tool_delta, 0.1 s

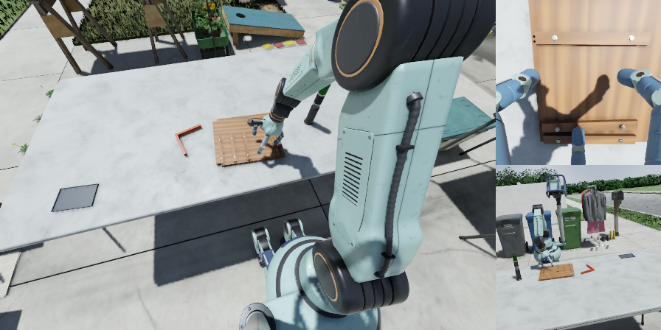R 68 594 432, -24 97 -4, 33 12 94, 100, tips 0 -58 146, 50 29 147, -51 29 146. Base. Head -14 62. Camera 650, 0 88 47, 100 0 0

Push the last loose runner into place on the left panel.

R491492498500500500500t500500500i500500500m501500500 B500500500 E499499
